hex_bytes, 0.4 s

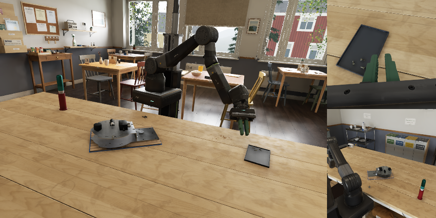R 398 393 824, -5 64 -77, -100 0 7, 12. Base. Camera 1227, 2 34 94, 100 -5 0

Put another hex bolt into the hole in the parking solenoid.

76B4F799F9A9802686E3D800800800
